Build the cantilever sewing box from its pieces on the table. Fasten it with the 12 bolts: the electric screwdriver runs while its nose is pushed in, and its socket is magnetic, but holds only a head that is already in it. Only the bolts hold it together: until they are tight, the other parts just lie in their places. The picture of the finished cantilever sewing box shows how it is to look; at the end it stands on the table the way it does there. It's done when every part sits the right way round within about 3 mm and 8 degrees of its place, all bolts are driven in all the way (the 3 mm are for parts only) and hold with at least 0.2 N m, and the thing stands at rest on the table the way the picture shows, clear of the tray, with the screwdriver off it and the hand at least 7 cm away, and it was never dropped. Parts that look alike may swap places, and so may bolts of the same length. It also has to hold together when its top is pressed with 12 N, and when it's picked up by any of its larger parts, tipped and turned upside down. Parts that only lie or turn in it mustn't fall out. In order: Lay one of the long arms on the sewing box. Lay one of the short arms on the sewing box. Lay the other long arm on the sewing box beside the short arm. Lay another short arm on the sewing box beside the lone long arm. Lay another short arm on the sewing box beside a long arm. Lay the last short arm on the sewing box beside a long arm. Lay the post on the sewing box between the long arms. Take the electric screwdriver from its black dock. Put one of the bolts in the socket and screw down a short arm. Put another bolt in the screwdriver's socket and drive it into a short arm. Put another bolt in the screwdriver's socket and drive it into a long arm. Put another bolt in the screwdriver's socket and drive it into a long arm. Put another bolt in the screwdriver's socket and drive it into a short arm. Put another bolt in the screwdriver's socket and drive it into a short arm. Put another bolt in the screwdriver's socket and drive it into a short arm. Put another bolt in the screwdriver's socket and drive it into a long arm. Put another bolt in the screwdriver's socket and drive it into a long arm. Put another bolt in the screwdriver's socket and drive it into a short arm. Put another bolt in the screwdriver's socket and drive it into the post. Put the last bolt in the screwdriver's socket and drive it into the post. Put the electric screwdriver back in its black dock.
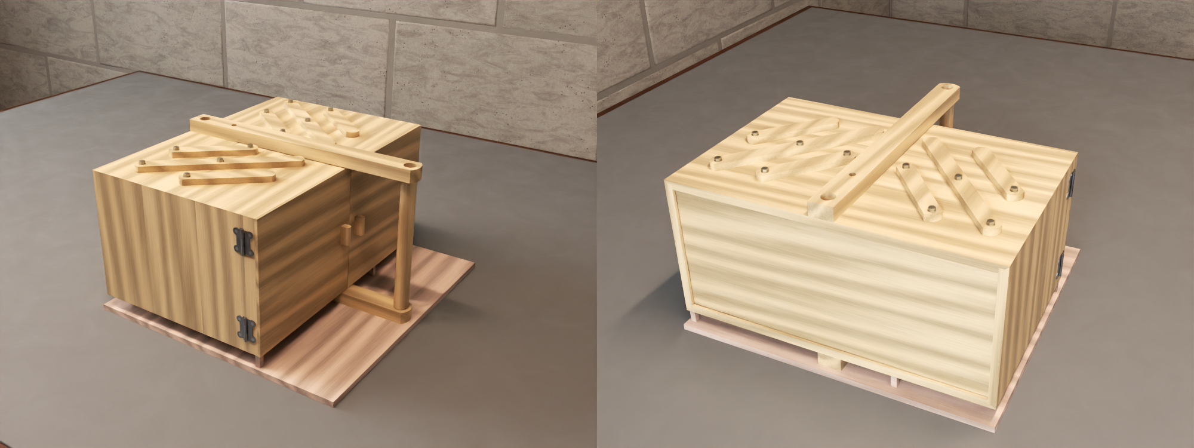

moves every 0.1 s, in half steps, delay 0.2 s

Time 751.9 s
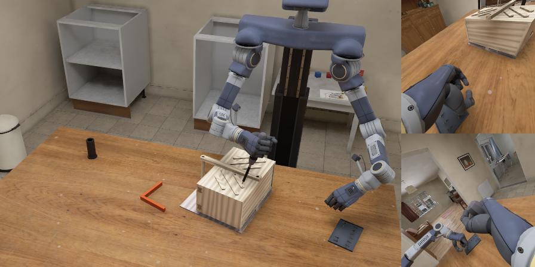C532 R576721580597523499504481402000t535564603i520537568m505536568r491533564l478531561e526747677 L638787576479591536587500549004t518467606i518439608m507456574r490459567l479461559e690742642

hold
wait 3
Rr499510489
Rm500508492
hold
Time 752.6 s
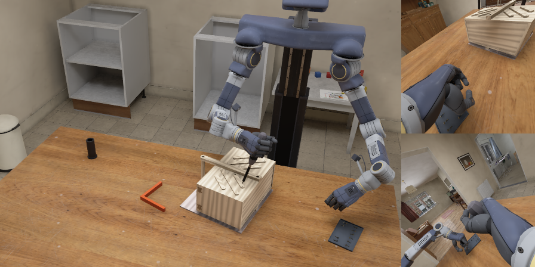C532 R576721580597523499504481402000t535564603i520537568m505536568r491533563l478531561e526747677 L638787576479591536587500549004t518467606i518439608m507456574r490459567l479461559e690742642

hold
hold
Ri501508492
hold
hold
Rl499510486
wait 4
Ri501507491
hold
Rm500507491
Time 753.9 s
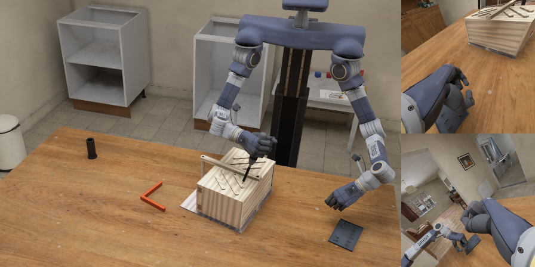C532 R576721580597523499504481402000t535564603i520538568m505536568r491533563l478531561e526747677 L638787576479591536587500549004t518467606i518439608m507456574r490459567l479461559e690742642

hold
hold
Rl499511487
hold
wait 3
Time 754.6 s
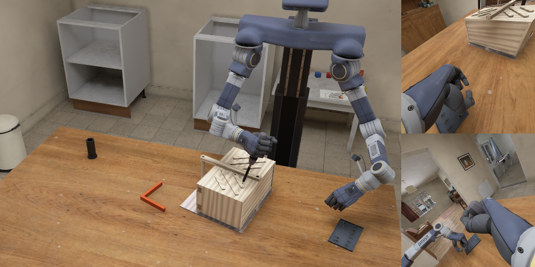C532 R576721580597523499504481402000t535564603i520538568m506536568r491533563l478531561e526747677 L638787576479591536587500549004t518467606i518439608m507456574r490459567l479461559e690742642

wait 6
Rm500508492l500510486
Rr498510489
hold
hold
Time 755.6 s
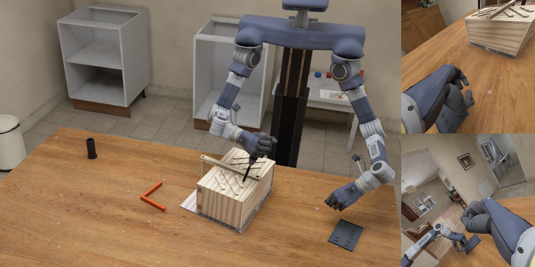C532 R576721580597523499504481402000t535564603i520538568m506536568r491533563l478531561e526747677 L638787576479591536587500549004t518467606i518439608m507456574r490459567l479461559e690742642

hold
hold
hold
Rr499510489
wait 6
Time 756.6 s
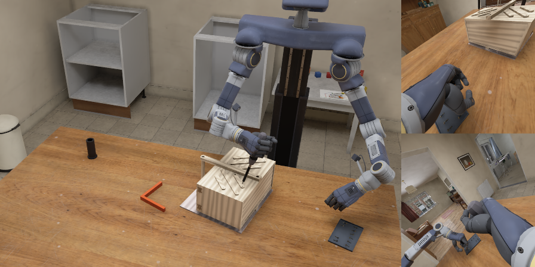C532 R576721580597523499504481402000t535564603i520538568m506536568r491533563l478531561e526747677 L638787576479591536587500549004t518467606i518439608m507456574r490459567l479461559e690742642

hold
Rm500507491
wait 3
Rr499510489
R501498502
R501502502
R500506504i500508491
R499508505498498501500m499508491
R499508505
R500506504
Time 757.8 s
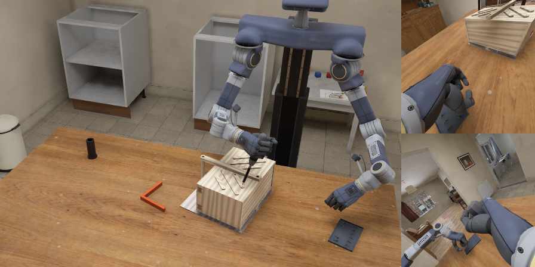C532 R576722580597523500504481402000t535564603i520538568m506536568r491533563l478531561e526747678 L638787576479591536587500549004t518467606i518439608m507456574r490459567l479461559e690742642

hold
R499502503
R501502502
R502502503i501507491
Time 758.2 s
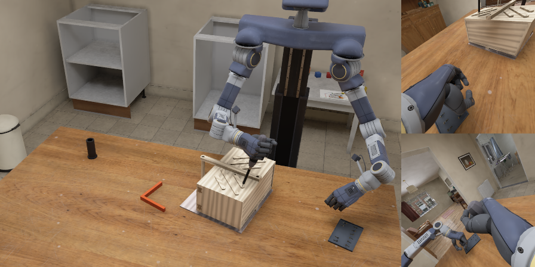C532 R576724580597522500505480402000t535564603i519538568m505536568r491533563l478531561e527747678 L638787576479591536587500549004t518467606i518439608m507456574r490459567l479461559e690742642

R502502503m500508491
R502500503
R502496503499500498500l499510485
R497494502500500496500
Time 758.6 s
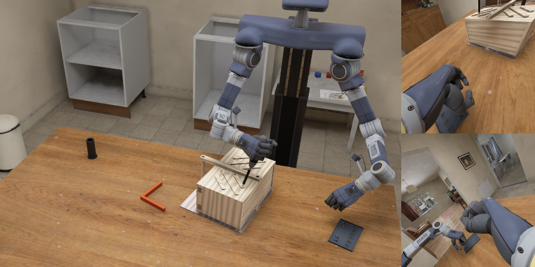C532 R576725580597523500505480402000t535564603i520538568m505536568r491533563l478531561e527747678 L638787576479591536587500549004t518467606i518439608m507456574r490459567l479461559e690742642

R490492499502500492500
R484490496505500488500
R475488493505500485500m500508492r500511490
R472488491505502481500
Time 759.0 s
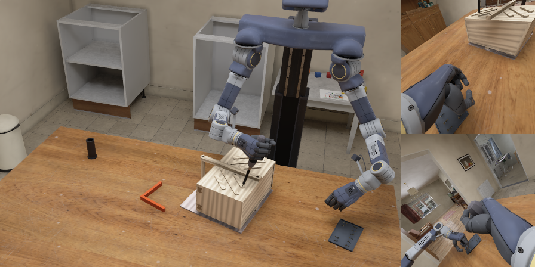C532 R574723579598517500503482402000t535564603i520537568m505536568r491533563l478531561e527747678 L638787576479591536587500549004t518467606i518439608m507456574r490459567l479461559e690742642

R470486492505502481500i501507491
R471486494506500483500
R474484494504500484500r499510489
R478486494504502486500
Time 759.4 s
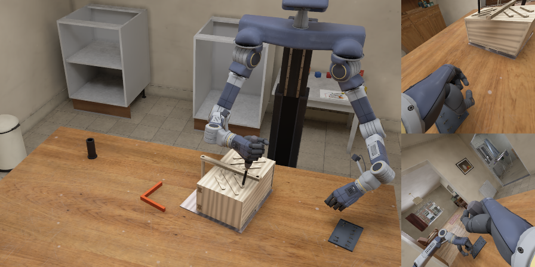C532 R568720577600505500500485401000t535564603i520537568m505536568r491533564l478531561e527747677 L638787576479591536587500549004t518467606i518439608m507456574r490459567l479461559e690742642

R482490497503502489500
R490494499501500495500r498510489l500511486
hold
hold
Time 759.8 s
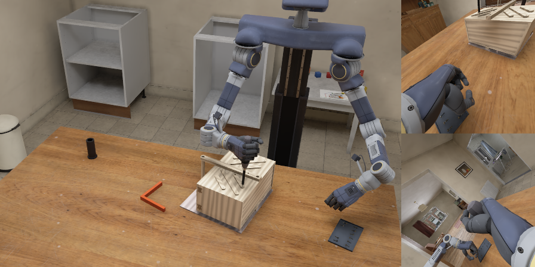C532 R563718575600495499498489401000t535564603i520537568m505536568r491533563l478531561e526746676 L638787576479591536587500549004t518467606i518439608m507456574r490459567l479461559e690742642

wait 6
Rm501508491
hold
Ri502508492
hold
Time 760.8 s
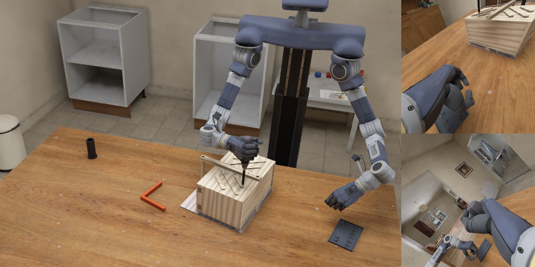C532 R563718575600495499498489401000t535564603i520537568m506536568r491533563l478531561e526746676 L638787576479591536587500549004t518467606i518439608m507456574r490459567l479461559e690742642

Rm500508491
hold
Rm499508491
Ri501507491r499511490
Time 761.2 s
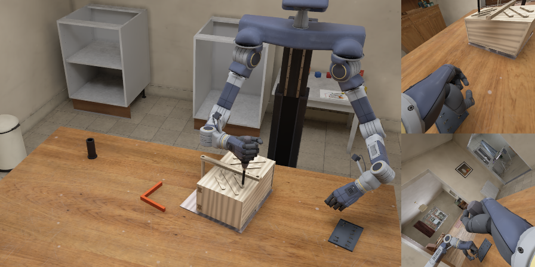C532 R563718575600495499498489401000t535564603i521538568m506536568r491533563l478531561e526746676 L638787576479591536587500549004t518467606i518439608m507456574r490459567l479461559e690742642

hold
Ri500507491
hold
Rl499510487
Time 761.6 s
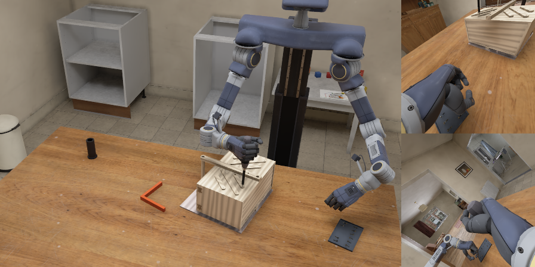C532 R563718575600495499498489401000t535564603i520538568m505536568r491533564l478531561e526746676 L638787576479591536587500549004t518467606i518439608m507456574r490459567l479461559e690742642

hold
hold
Rr499510489
hold
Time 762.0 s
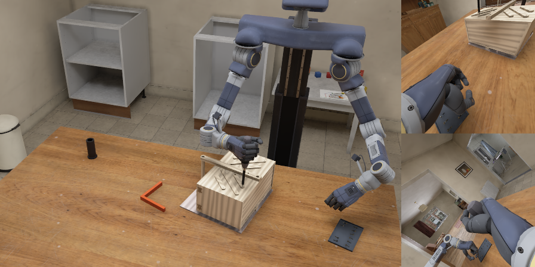C532 R563718575600495499498489401000t535564603i520538568m505536568r491533564l478531561e526746676 L638787576479591536587500549004t518467606i518439608m507456574r490459567l479461559e690742642

Rl499510486
hold
hold
hold
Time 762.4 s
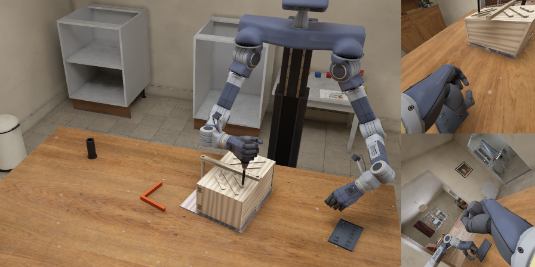C532 R563718575600495499498489401000t535564603i520538568m505536568r491533564l478531561e526746676 L638787576479591536587500549004t518467606i518439608m507456574r490459567l479461559e690742642

hold
hold
hold
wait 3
Rl500511486
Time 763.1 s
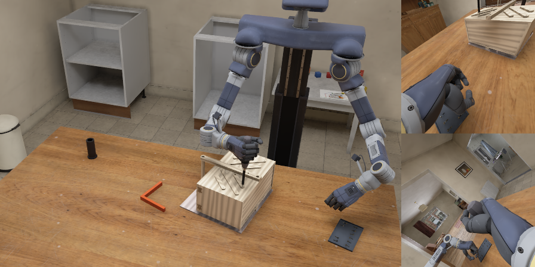C532 R563718575600495499498489401000t535564603i520538568m505536568r491533564l478531561e526746676 L638787576479591536587500549004t518467606i518439608m507456574r490459567l479461559e690742642

hold
R501500502
R501502502
R502502503
R500502504
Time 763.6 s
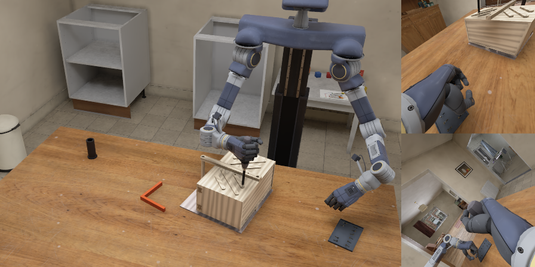C532 R563718575600495499498489401000t535564603i520538568m505536568r491533564l478531561e526746676 L638787576479591536587500549004t518467606i518439608m507456574r490459567l479461559e690742642

R500502504
R501502502i501507491
R504502502l499510486
R504506502
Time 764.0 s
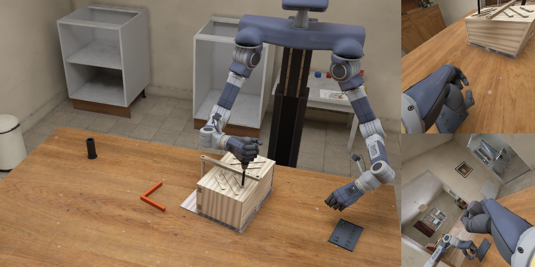C532 R563719575600495499498489401000t535564603i520538568m505536568r491533564l478531561e527747676 L638787576479591536587500549004t518467606i518439608m507456574r490459567l479461559e690742642

R504508502
R504508502m500508492
R504508502
R503508501
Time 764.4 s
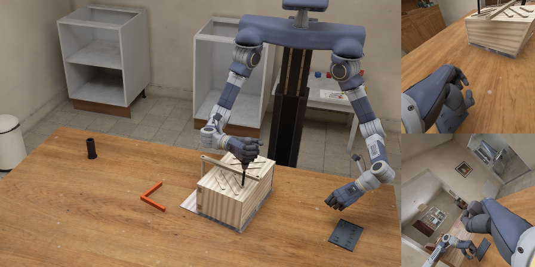C532 R564720576600496499498488401000t535564603i520538568m505536568r491533564l478531561e527747676 L638787576479591536587500549004t518467606i518439608m507456574r490459567l479461559e690742642

hold
hold
R501506502500500496500
R501508502
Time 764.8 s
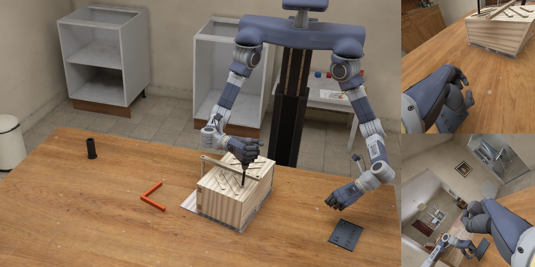C532 R564720576600497499498488401000t535564603i520538568m506536568r491533564l478531561e527747676 L638787576479591536587500549004t518467606i518439608m507456574r490459567l479461559e690742642

hold
Rm500507491
hold
R501508502
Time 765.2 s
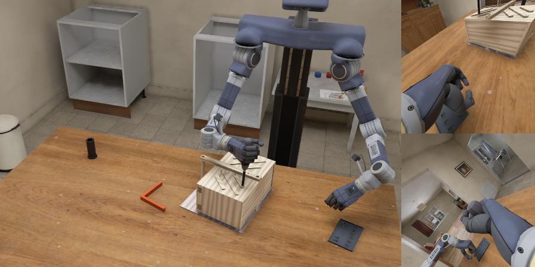C532 R564721576600497499498488401000t535564603i520538568m506536568r491533564l478531561e527747676 L638787576479591536587500549004t518467606i518439608m507456574r490459567l479461559e690742642

Rr498510488
hold
hold
R501508502
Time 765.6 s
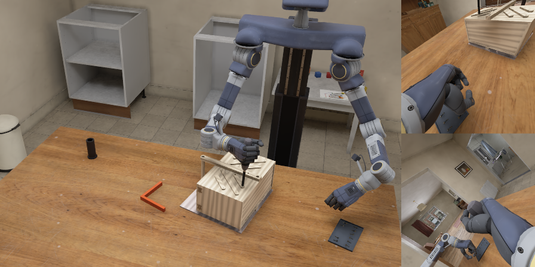C532 R564721576600497499498488401000t535564603i520538568m506536568r491532563l478531561e527747676 L638787576479591536587500549004t518467606i518439608m507456574r490459567l479461559e690742642

Rr499510489
R501508502
Re497500502
R500508500l500511486
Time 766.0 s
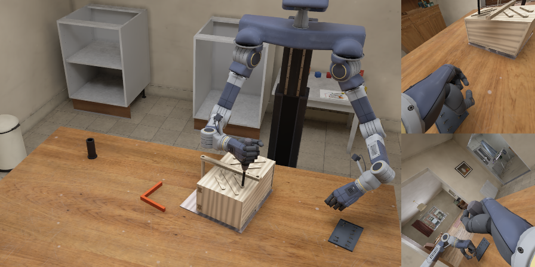C532 R564721576600497499498488401000t535564603i520538568m506536568r491532563l478531561e527747676 L638787576479591536587500549004t518467606i518439608m507456574r490459567l479461559e690742642

R500508500
hold
R501510502
hold
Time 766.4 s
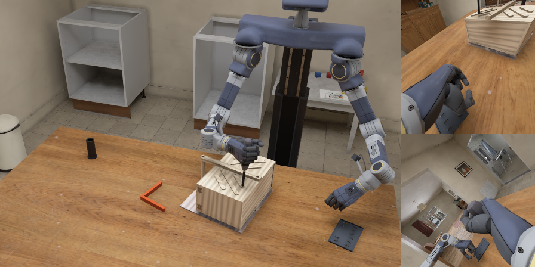C532 R564721576600497499498488401000t535564603i520538568m506536568r491532563l478531561e526747677 L638787576479591536587500549004t518467606i518439608m507456574r490459567l479461559e690742642

hold
hold
hold
hold
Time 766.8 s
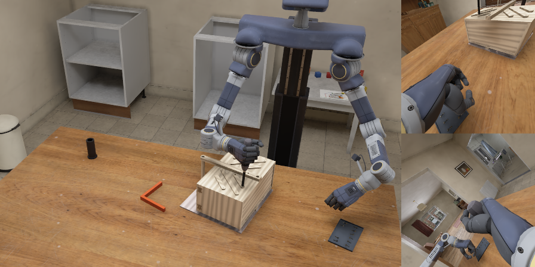C532 R564721576600497499498488401000t535564603i520538568m506536568r491532563l478531561e526747677 L638787576479591536587500549004t518467606i518439608m507456574r490459567l479461559e690742642

hold
Rl499510486
hold
Rr499511490
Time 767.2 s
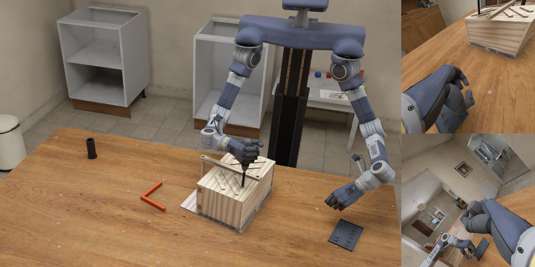C532 R564721576600497499498488401000t535564603i520538568m506536568r491532563l478531561e526747677 L638787576479591536587500549004t518467606i518439608m507456574r490459567l479461559e690742642

hold
hold
Rm499508492
hold
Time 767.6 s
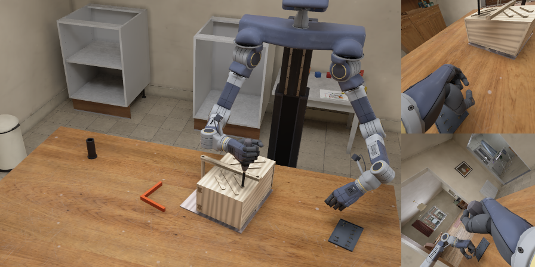C532 R564722576600497499498488401000t535564603i520538568m506536568r491533564l478531561e526747677 L638787576479591536587500549004t518467606i518439608m507456574r490459567l479461559e690742642

hold
hold
hold
hold
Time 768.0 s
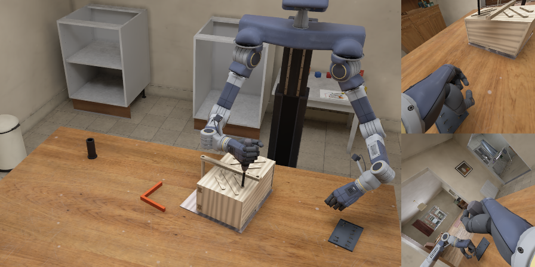C532 R564722576600497499499488401000t535564603i520537568m505536568r491533563l478531561e526747677 L638787576479591536587500549004t518467606i518439608m507456574r490459567l479461559e690742642

Ri501508492r498510489
hold
hold
hold
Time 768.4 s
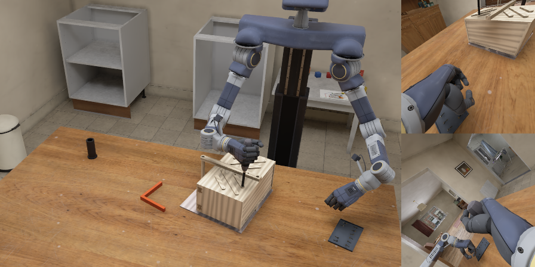C532 R564722576600497499498488401000t535564603i520538568m505536568r491533563l478531560e526747677 L638787576479591536587500549004t518467606i518439608m507456574r490459567l479461559e690742642

Rm500508491
hold
hold
hold
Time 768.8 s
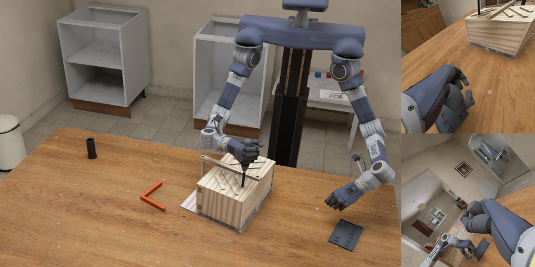C532 R564722576600497499498488401000t535564603i520538568m505536568r490533563l478531560e526747677 L638787576479591536587500549004t518467606i518439608m507456574r490459567l479461559e690742642

hold
hold
Rl500511487
hold
Ri500507491
hold
Rr499510489
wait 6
Ri501507491m500508491
Rl499510487
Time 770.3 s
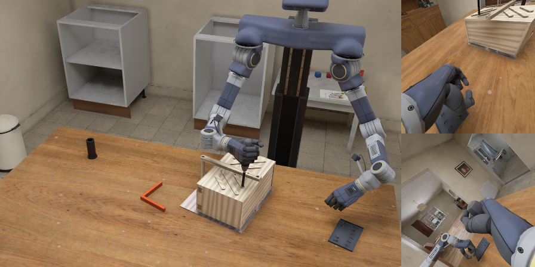C532 R564722576600497499498488401000t535564603i520538568m505536568r491533563l478531561e526747677 L638787576479591536587500549004t518467606i518439608m507456574r490459567l479461559e690742642

hold
hold
hold
hold
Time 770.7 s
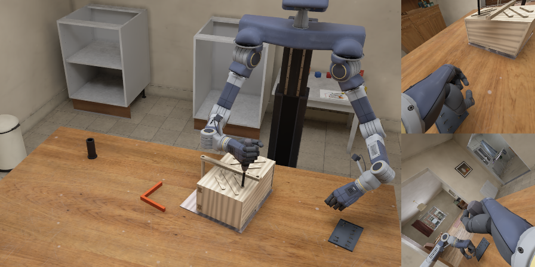C532 R564722576600497499498488401000t535564603i520538568m505536568r491533563l478531561e526747677 L638787576479591536587500549004t518467606i518439608m507456574r490459567l479461559e690742642

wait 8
Rm500508492
hold
hold
hold
hold
hold
hold
hold
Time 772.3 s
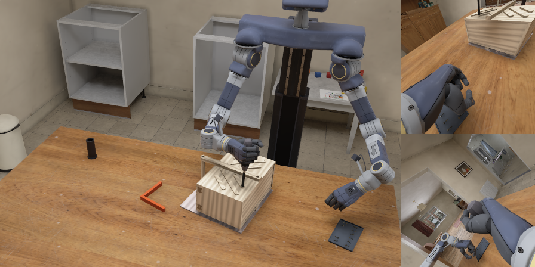C532 R564722576600497499498488401000t535564603i520538568m506536568r491533563l478531561e526747677 L638787576479591536587500549004t518467606i518439608m507456574r490459567l479461559e690742642

R500504500r499511490
R498500501
R498496501
R497492502l499510486
R497488502
R497482502r499510489
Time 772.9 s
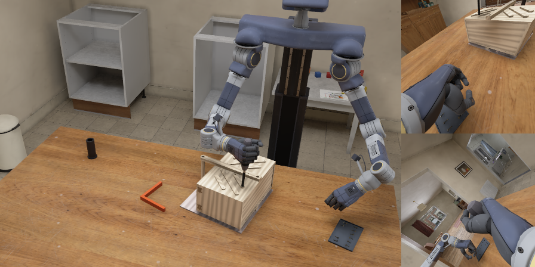C532 R564721575600496499498489401000t535564603i520538568m506536568r491533564l478531561e526746676 L638787576479591536587500549004t518467606i518439608m507456574r490459567l479461559e690742642

R500474504
R507470508497498502500m500507491
R513470511497496506500
R525474515495492512500
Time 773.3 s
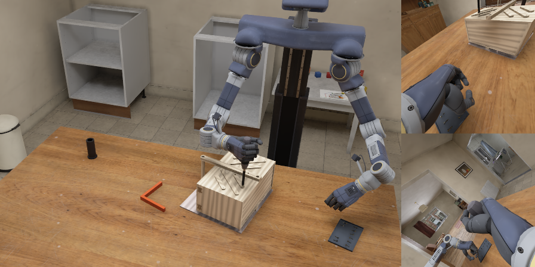C532 R563717575600495499499488401000t535564603i520538568m506536568r491533564l478531561e525746676 L638787576479591536587500549004t518467606i518439608m507456574r490459567l479461559e690742642

R539478524492488518500
R557488534488482523500
R567498544486478527500i501508492
R571508551483474531500
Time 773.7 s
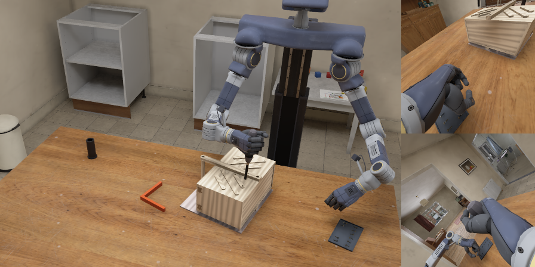C532 R571712580600505507507484402000t535564603i520537568m506536568r491533563l478531561e524745674 L638787576479591536587500549004t518467606i518439608m507456574r490459567l479461559e690742642

R570516557480472533500e490490490
R565522560480470533500l500511486
R557526562479468531500m500508492
R552530562478466529500
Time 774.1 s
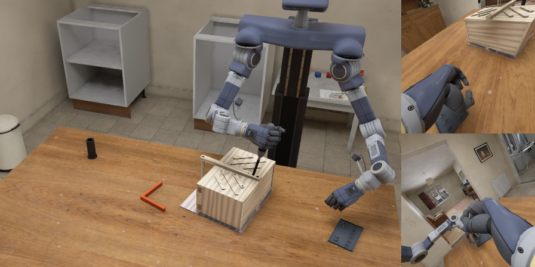C532 R586716592593529524531475408000t535564603i520538568m506536568r491533563l478531561e523743672 L638787576479591536587500549004t518467606i518439608m507456574r490459567l479461559e690742642

R546534563477466527500
R540540565477466527500
R534542566477464525500e495494491
R528544565478462522500r498510489
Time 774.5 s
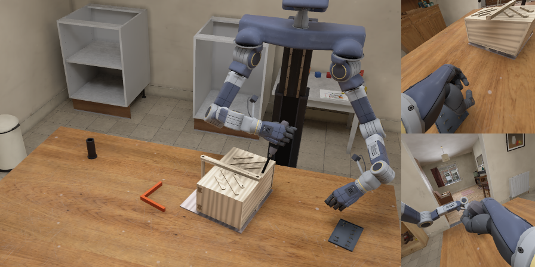C532 R597725606576553539559471425000t535564603i520538568m506536568r491533563l478531561e523743671 L638787576479591536587500549004t518467606i518439608m507456574r490459567l479461559e690742642

R522546561478462522500
R517550562477462520500
R510552561476460519500i501507491
R505554560478460518500l499510486e496498498
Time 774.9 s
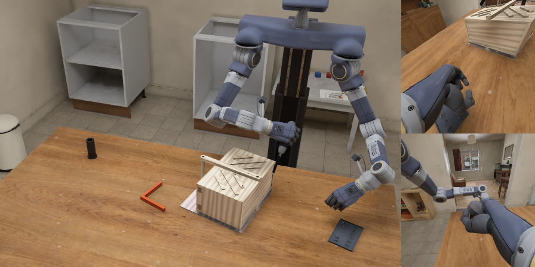C532 R602735619556569547580472447000t535564603i520538568m506536568r490533563l478531561e523742670 L638787576479591536587500549004t518467606i518439608m507456574r490459567l479461559e690742642

R501556557478460518500
R499558554479458515500
R496562553480456514500r499510489
R492564551481456511500
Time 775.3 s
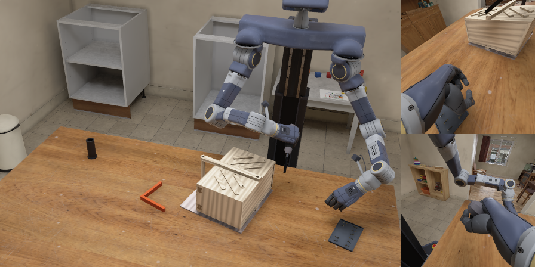C532 R603751633528584547596478483000t535564603i520538568m506536568r490533563l478531561e524743670 L638787576479591536587500549004t518467606i518439608m507456574r490459567l479461559e691742642

R490562547481456511500
R490564543481456511500e498498497
R489568541482456508500
R487568538485458506500
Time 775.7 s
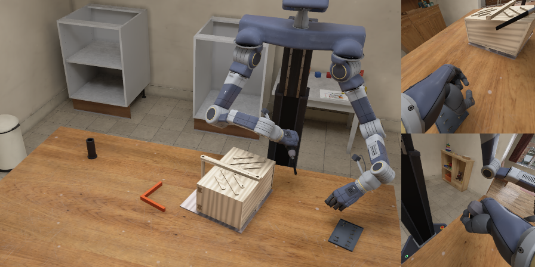C532 R600766644505591540597486519000t535564603i520538568m506536568r491533563l478531561e525743670 L638787576479591536587500549004t518467606i518439608m507456574r490459567l479461559e690742642

R487562533487460505500
R487552526489466504500e499496494
R490538519490476503500
R493524511494486501500
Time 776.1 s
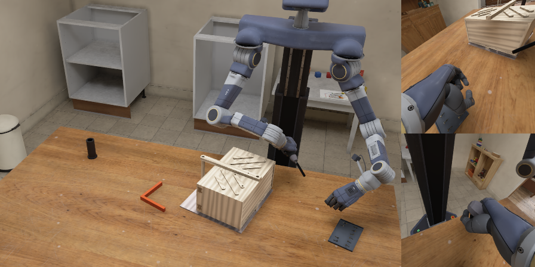C532 R597780650491595531588493546000t535564603i520538568m506536568r491533563l478531561e526744670 L638787576479591536587500549004t518467606i518439608m507456574r490459567l479461559e690742642

R495512507497492499500 L499498503
R498502504497496499500
Rm499508491l500511486
hold
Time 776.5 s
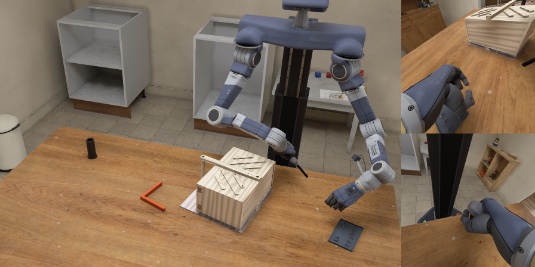C532 R595787653486596526581497558000t535564603i520538568m506536568r491533563l478531561e526743669 L638787576479591536587500549004t518467606i518439608m507456574r490459567l479461559e690742642

Rr499511490
hold
hold
Rm500508492
R499498503498500497500
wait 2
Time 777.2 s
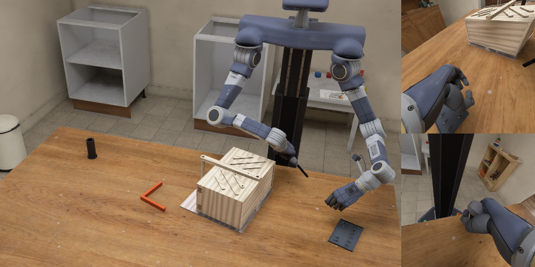C532 R595786653486596525581497558000t535564603i520538568m505536568r491533563l478531561e526744670 L638787576479591536587500549004t518467606i518439608m507456574r490459567l479461559e691742642

hold
Rl499510486
hold
hold
Ri501508492
hold
hold
Rr499510489
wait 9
Rl500510485
hold
Rm500508491
hold
